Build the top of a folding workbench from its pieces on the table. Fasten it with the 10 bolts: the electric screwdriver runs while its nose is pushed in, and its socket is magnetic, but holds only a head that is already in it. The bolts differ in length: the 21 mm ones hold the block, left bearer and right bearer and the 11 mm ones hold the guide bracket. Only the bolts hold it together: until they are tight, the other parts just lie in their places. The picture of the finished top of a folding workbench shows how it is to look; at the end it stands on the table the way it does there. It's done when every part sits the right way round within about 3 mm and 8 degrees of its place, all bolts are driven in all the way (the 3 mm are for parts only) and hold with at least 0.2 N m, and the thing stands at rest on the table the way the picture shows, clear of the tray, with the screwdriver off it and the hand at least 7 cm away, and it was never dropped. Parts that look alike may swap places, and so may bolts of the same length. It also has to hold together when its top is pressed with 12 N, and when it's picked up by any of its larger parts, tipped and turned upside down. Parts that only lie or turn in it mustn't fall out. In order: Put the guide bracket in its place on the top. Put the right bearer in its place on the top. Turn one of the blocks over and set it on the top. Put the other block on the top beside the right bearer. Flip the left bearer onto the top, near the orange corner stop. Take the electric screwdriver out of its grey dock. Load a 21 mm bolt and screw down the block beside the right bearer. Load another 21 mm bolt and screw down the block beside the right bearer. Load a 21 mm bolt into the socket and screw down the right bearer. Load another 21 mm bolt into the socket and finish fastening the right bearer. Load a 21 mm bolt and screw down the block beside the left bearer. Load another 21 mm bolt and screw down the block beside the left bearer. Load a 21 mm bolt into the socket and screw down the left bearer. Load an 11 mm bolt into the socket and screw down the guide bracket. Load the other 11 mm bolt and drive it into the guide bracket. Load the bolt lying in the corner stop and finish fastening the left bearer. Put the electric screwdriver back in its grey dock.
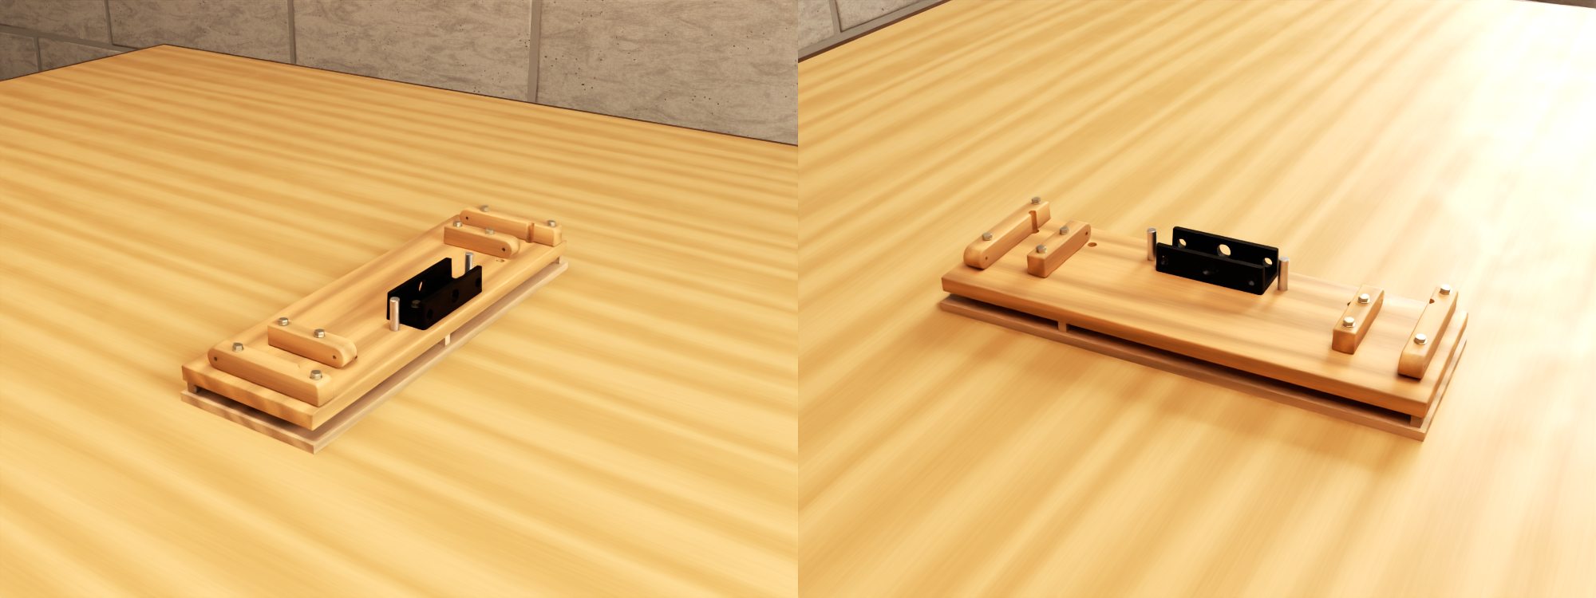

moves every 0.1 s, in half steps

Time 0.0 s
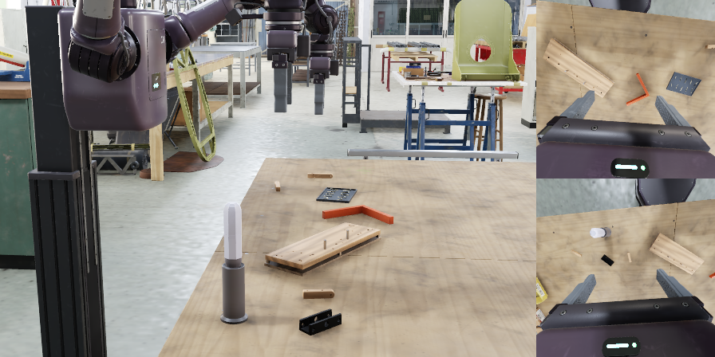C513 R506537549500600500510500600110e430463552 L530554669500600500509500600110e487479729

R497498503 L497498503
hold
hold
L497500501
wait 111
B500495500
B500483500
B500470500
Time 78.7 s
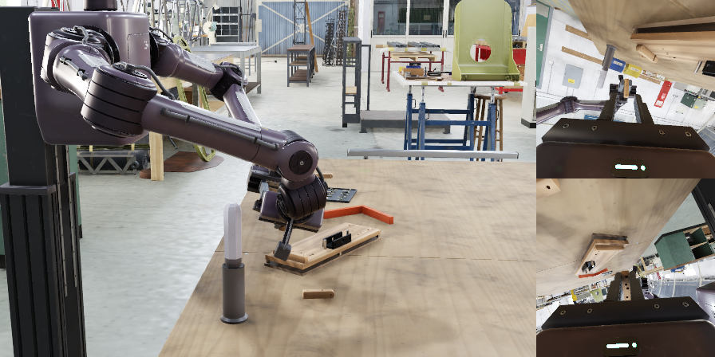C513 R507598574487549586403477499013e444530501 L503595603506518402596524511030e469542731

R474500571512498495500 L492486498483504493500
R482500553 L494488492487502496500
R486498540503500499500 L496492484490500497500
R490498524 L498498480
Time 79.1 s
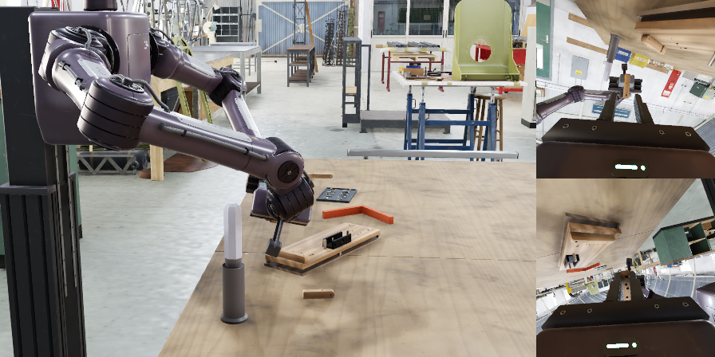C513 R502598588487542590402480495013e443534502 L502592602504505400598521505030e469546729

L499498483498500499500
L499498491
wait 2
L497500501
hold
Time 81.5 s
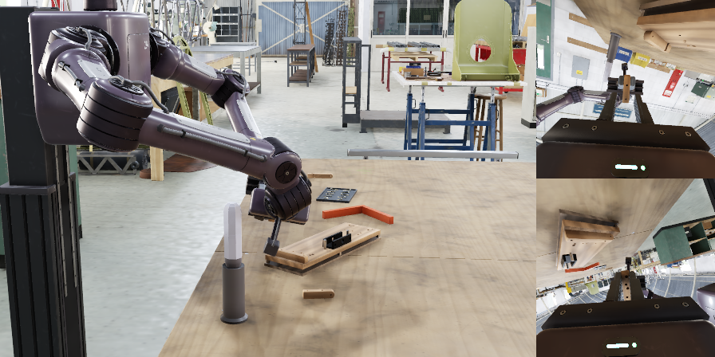C513 R501598590487542590402480495013e443534502 L502592597503505400598520504030e471546726

L501498482
L500500481
L498498485
L497498489
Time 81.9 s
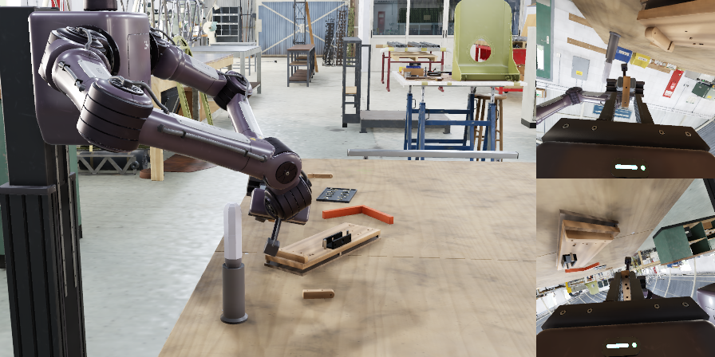C513 R501598590487542590402480495013e443534502 L502592593503505400598520504030e473547724

L496500492
hold
hold
L499498502500500500470
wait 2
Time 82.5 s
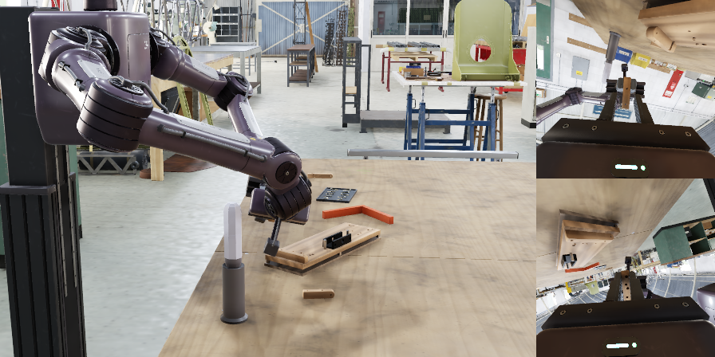C513 R501598590487542590402480495013e443534502 L502592593503505400598520504030e473548723

hold
hold
hold
hold
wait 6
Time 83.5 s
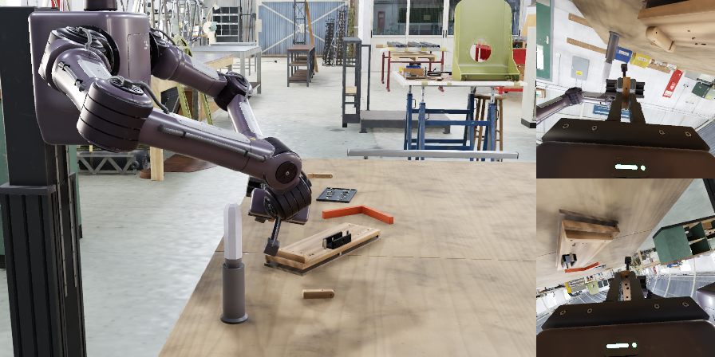C513 R501598590487542590402480495013e443534502 L502592593503505400598520504012e473548723

B500503500
B500512500
L497498503500500500500 B500525500
B500539500
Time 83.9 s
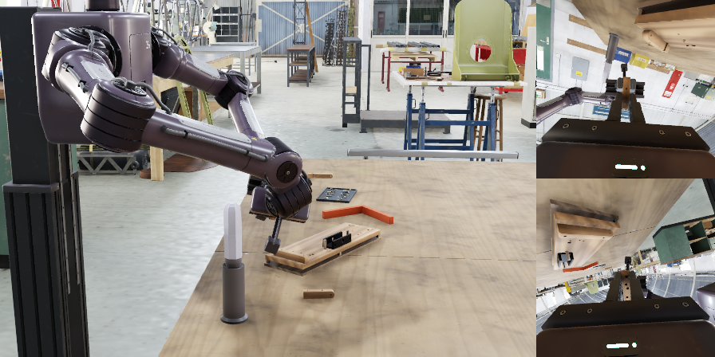C513 R502598597487542590402480495013e443534507 L503592599504506400598520505012e473548728

B500550500
B500556500
B499558500
B499557500
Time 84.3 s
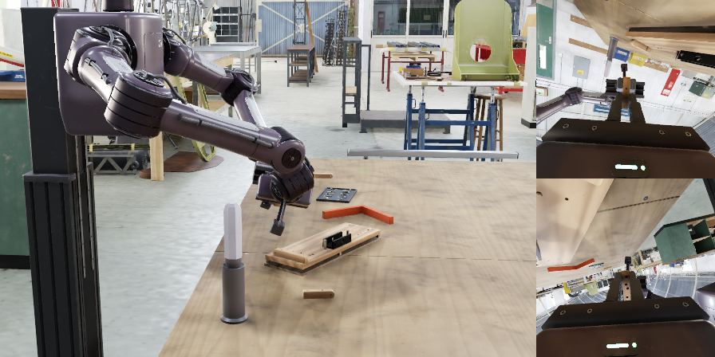C513 R504598623487542590402480495013e445534531 L505592626504505400598520505012e475548752

B500552499
B500544500
B500533500
B500520500
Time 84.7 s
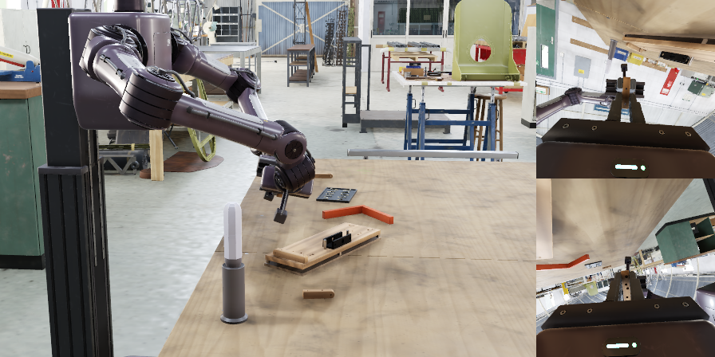C513 R506598642487542590402480495013e447534551 L507592644503505400598520504012e478548772

hold
hold
hold
hold
